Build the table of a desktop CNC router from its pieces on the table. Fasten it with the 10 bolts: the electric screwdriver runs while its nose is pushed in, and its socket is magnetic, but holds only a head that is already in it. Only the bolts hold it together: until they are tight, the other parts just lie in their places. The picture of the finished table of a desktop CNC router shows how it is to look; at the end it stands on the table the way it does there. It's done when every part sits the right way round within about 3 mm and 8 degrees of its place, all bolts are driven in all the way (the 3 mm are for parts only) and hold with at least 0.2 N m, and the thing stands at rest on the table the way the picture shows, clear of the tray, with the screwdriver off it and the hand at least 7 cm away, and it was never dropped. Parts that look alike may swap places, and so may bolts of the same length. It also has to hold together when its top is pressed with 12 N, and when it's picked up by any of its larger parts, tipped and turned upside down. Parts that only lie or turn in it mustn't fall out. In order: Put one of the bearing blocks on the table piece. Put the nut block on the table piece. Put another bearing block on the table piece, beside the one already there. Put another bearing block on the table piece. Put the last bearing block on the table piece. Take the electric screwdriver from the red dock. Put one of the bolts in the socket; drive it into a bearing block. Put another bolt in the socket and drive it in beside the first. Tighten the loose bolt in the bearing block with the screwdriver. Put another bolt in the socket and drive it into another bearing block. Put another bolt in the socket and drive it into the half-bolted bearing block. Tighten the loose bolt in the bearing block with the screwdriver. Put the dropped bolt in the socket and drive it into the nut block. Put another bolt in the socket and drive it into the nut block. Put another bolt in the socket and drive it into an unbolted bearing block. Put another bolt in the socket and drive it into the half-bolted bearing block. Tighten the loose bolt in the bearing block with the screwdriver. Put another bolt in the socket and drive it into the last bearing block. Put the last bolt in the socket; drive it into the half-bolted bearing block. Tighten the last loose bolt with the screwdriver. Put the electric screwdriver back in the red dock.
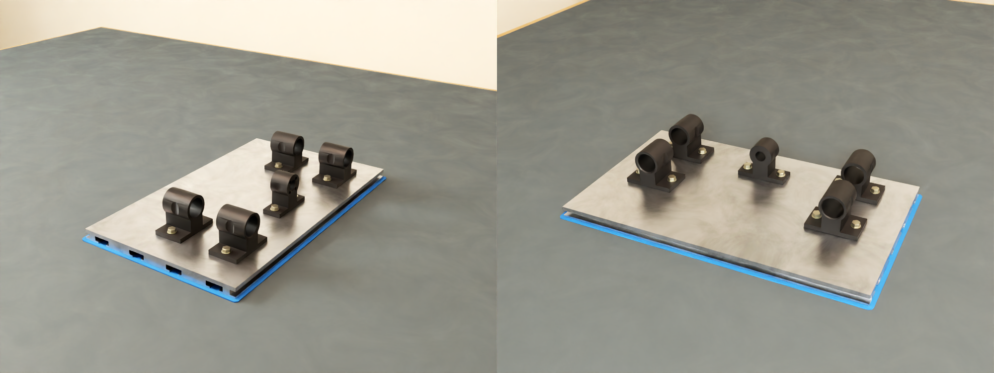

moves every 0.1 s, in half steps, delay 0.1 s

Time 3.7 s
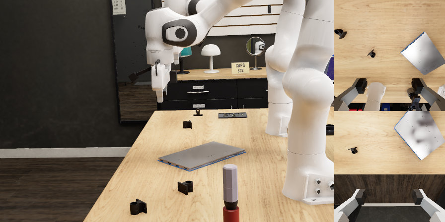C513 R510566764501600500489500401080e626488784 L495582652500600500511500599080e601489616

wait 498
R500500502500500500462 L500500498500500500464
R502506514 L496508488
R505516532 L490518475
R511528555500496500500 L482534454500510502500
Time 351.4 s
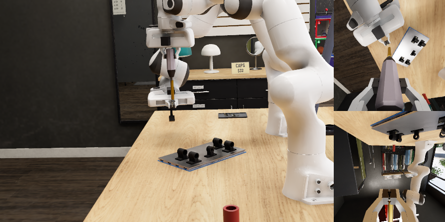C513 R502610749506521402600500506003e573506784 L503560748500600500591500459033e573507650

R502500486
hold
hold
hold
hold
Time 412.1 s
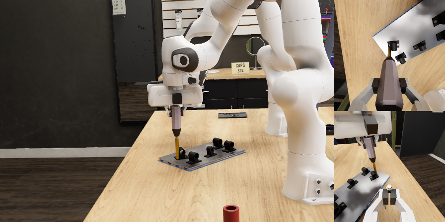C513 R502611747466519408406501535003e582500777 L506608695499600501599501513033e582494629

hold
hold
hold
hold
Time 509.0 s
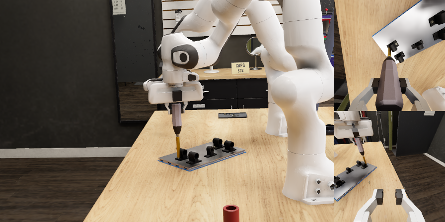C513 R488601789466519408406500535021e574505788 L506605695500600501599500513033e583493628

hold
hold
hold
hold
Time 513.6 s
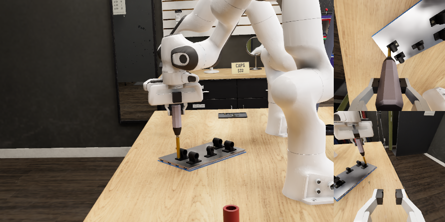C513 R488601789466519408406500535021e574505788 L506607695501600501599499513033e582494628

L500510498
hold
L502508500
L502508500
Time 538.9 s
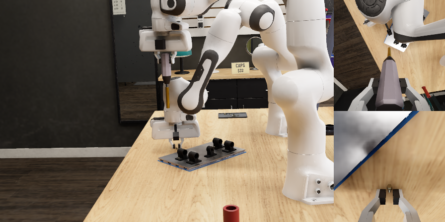C513 R505653742501600500400501500012e582518739 L499559706500600501591500459033e586492624

hold
hold
hold
R500486500
R500470500498500500500
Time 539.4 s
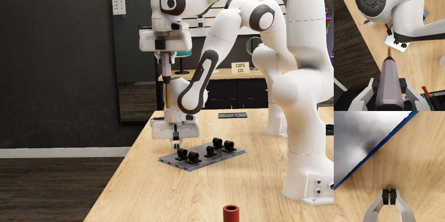C513 R505653742501600500400501500003e582517740 L499559706500600501591500459033e586492624

R500446500486502500500
R502432500469504499500
R501428504453504500500
R502436510445504499500 L500498500
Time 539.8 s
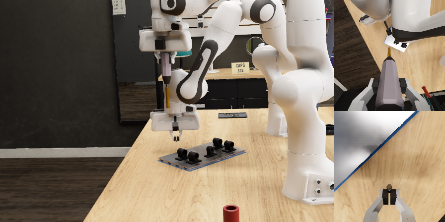C513 R505643741500599489400500501003e585509747 L499559706500600501591500459033e586492624

R501442518441506498500
R500444522437506500500
R499448529437504500500
R498450535438504502500
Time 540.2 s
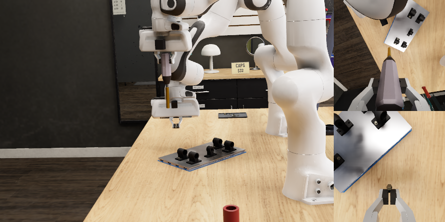C513 R505629745497584446400500505003e585500769 L499559706500600501591500459033e586492624

R499454543438504502500e485498543
R500456549438506502500
R500458549438506502500
R497460545438504504500
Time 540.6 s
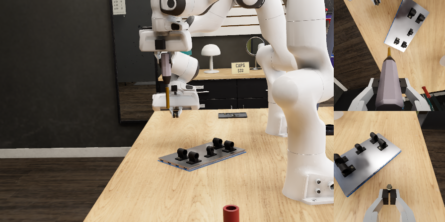C513 R505619754493553416400500509003e581500778 L499559706500600501591500459033e586492624

R495460521446504505500
R492460491456504503500
R491472461472502503500
R493490448
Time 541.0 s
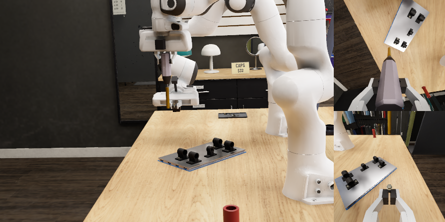C513 R504612756489523403401500511003e576503781 L499559706500600501591500459033e586492624

R496498452
R496500466
R499500484
L500498500
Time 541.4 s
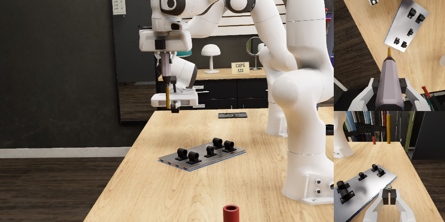C513 R503610747489518402401500512003e576503779 L499559706500600501591500459033e586492624

R500500500
hold
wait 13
L501498504
L507496517
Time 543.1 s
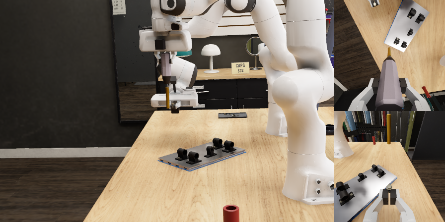C513 R503610747489518402401500512003e576503779 L499559706500600501591500459033e586492624

L514494536
L523492563
L526492581
L530492594e487518553
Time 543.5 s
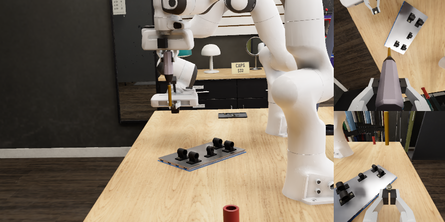C513 R503610747489518402401500512003e576503779 L502558716500600501591500459033e584493630

L526492597
L519494598
L505498590
L493506578
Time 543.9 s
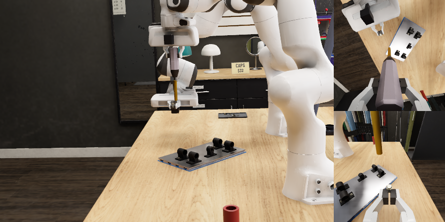C513 R503610747489518402401500512003e576503779 L507557734500600500591500459033e581498639

L482508560
L480508540
L484506523
L491502510
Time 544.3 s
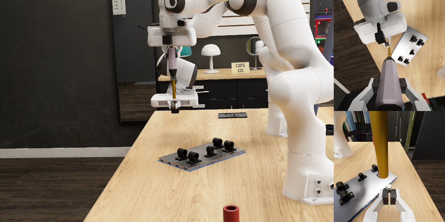C513 R503610747489518402401500512003e576503779 L504559747500600500591500459033e575505650

hold
hold
hold
L500498500
hold
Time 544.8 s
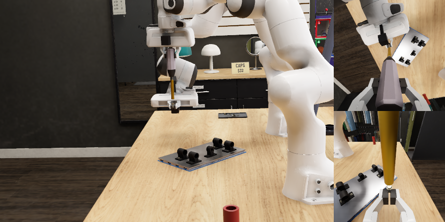C513 R503610747489518402401500512003e576503779 L503559748500600501591500459033e575507651

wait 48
L500500498
L499504496
L499508496
L499510496
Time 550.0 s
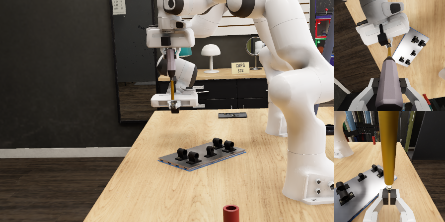C513 R503610747489518402401500512003e576503779 L503560748500600501591500459033e575506651

L499510496
L500508498
L500506500
L500504500
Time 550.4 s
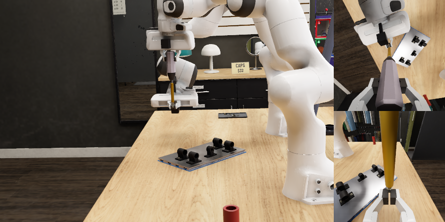C513 R503610747489518402401500512003e576503779 L503563747500600501591500459033e575506651

L500504500
L500502500
L500502500500496500500
L498500500500482498500
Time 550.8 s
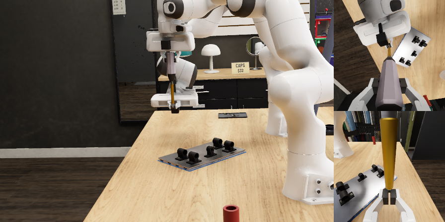C513 R503611747489518402401500512003e576503779 L503564747500600501592500460033e575506651

R500498500 L498500498500468498500
L500500498500462500500
L500500500500460500500
L500500500500460500500
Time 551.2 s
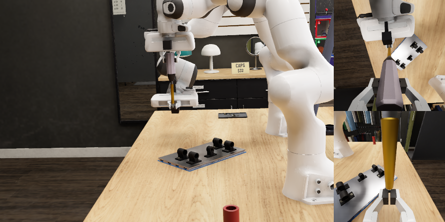C513 R503610747489518402401500511003e576503779 L503564747501600501598500482033e575506651

L500500500500462500500
L500500500498462500500
L500500500498462500500
L498502498500462500500
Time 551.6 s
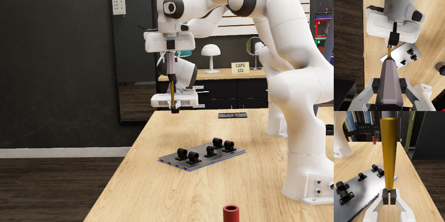C513 R503610747489518402401500512003e576503779 L503564747500600501599500515033e576506651

L500502500500462500500
L500502500500462500500
L500500500500462500500
L500500500500462500500
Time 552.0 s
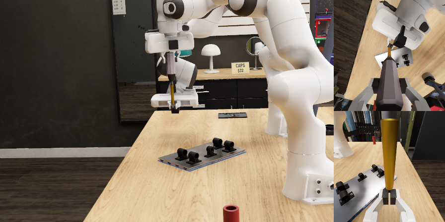C513 R503610747489518402401500512003e576503779 L503564747500600501592500540033e576506651

L500498500500462500500
L500498500500462500500e509502507
L500498500500466500500
hold
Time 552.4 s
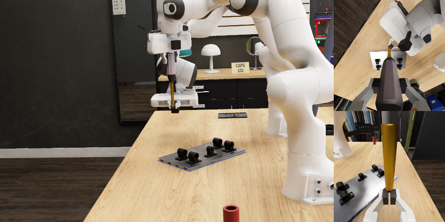C513 R503610747489518402401500511003e576503779 L503564747500600501575500566033e577506652

L500498500500496500500
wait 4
L500498500500498500500
hold
hold
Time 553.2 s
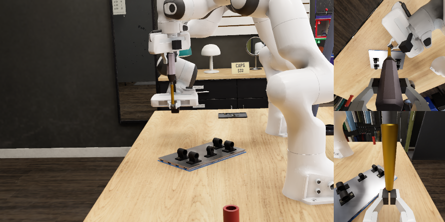C513 R503610747489518402401500512003e576503779 L503564747500600501573500568033e577506652

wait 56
R500500500500500500519
hold
hold
hold
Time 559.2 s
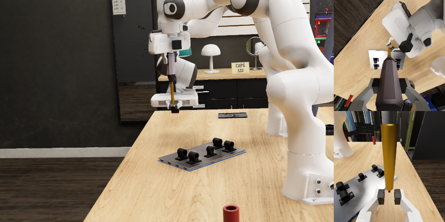C513 R503610747489518402401500512022e576503779 L503564747500600501573500568033e577506652

R500500502
R500498514 L500498488
R504494534500500500486 L499500470500502500500
R507492564 L509506448500508500500
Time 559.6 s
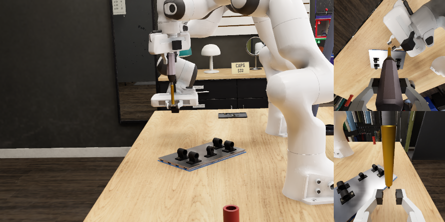C513 R503610750488518402401500512022e576503780 L503564744500600501574500568033e578504650

R512494585502500500500 L527512431500514500500
R513498601506502499500e502498524 L549520427500522500500
R515502603512504498500 L565526430500528500500
R516508605520508497500 L575532437498532500500
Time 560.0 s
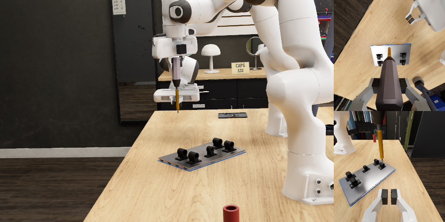C513 R506609767487521403401500513005e577502784 L509568731499600502582500558033e583497640

R516512607528512495500 L577532440498532500500
R516514609532514495500 L578534442500530498500
R516514607531514493500 L576538443500530498500
R518516607531514493500 L574542447500532498500
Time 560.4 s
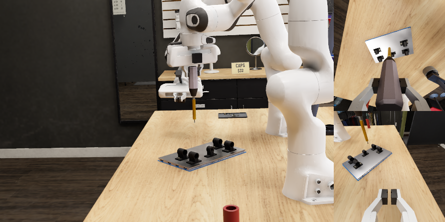C513 R510612792480542412403500523005e583499791 L528577717499600502594500535033e592490621

R520516606531514493500 L571548450498532498500
R522516606531514491500e518492509 L557558456498526498500
R526514605531514491500 L545568466500520498500
R531516602531512491500 L525568480500512500500
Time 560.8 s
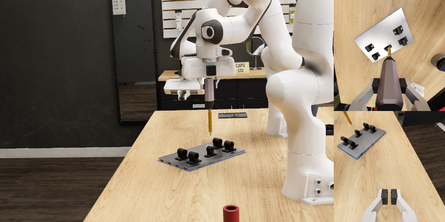C513 R515615815474561425405500533005e586497794 L540590708500600501599500515033e596489614

R538516603531514489500 L509562490500504500500
R545516598530514487500 L499546496
R550514595530514487500 L498532498
R556514590530514487500e517492505 L498514500
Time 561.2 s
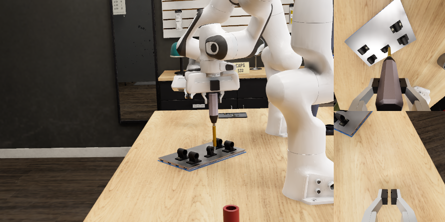C513 R524618835474578442409501542005e590496796 L541600706500600501599499513033e594489619

R562514589530514487500
R567514584530512485500
R572516579530514483500
R575516575530514483500
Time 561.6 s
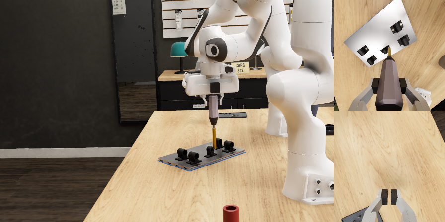C513 R539621853478590462414501551005e594494798 L541601706500600501599499513033e594489619

R579516574528514483500
R579518574528514483500
R581522572527514481500e473510494
R578528568527514479500
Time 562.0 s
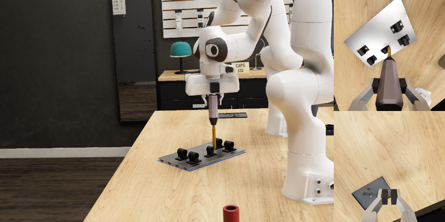C513 R553625867485597479419500559005e595494799 L541601706500600501599500513033e594489619

R576536566525512480500
R567552562521510482500
R555566552518508487500
R536574531511506492500
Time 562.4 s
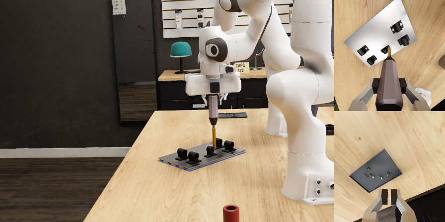C513 R569633880497600496424501565005e583500800 L541601706500600501599500513033e594489619

R518572513505504495500
R505556503
R502540500
R500520500
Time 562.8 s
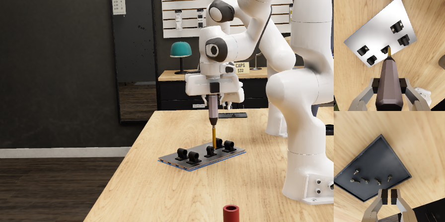C513 R572647883500600499426501567005e571511808 L541601706500600501599500513033e594489619

hold
hold
hold
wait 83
R500506502 L498500498
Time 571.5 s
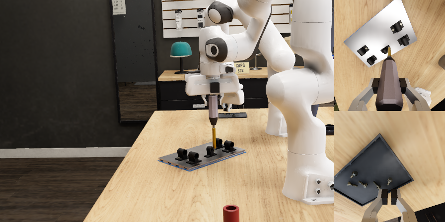C513 R572648883500600499426500567005e570511808 L541601706500600501599500513033e594489619

R500510502 L495504497
R500512500 L495506497
R500510500 L498504498
R500508500 L498502498
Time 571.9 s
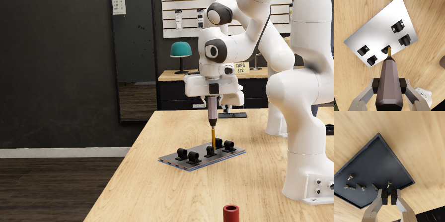C513 R572650883500600499426501567005e569513809 L540602706500600501599499513033e594489620

R498504500
R496502499 L500500500
R495500495
R492500491
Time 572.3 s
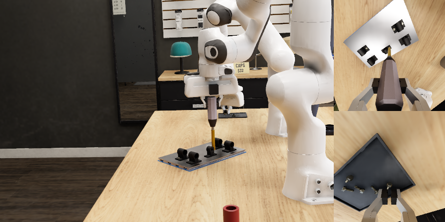C513 R572651883500600499426500567005e568513810 L540603706500600501599500513033e594490620

R492500491 L500500500
R492500491
R492500491
R492500491 L500500500
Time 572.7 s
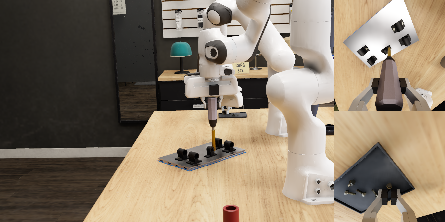C513 R570651881500600499426500567005e568513808 L540603706500600501599500513033e594490620

R494500491 L500502500
R499498496
hold
hold
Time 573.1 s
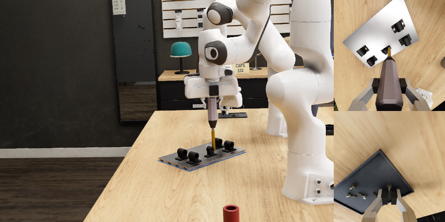C513 R570651880500600499426500567005e569513808 L540604706500600501599499513033e593490620

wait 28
R500500502500500500507
R500498500500504500500 L500500500
R500498500500506500500 L500502500
L502504500
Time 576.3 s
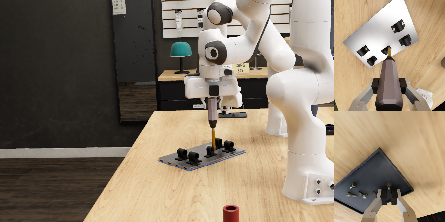C513 R570651880500600499427500569012e569512808 L540604706500600501599500513033e593490621

R500502500
R500504500 L500500500
R500506500 L500500500
R500504500
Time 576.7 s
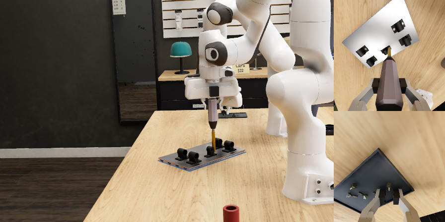C513 R570651880500600499428500569012e568513808 L540605706500600501599500513033e593490621

R500504500 L500500500
L500500500
hold
L500502500
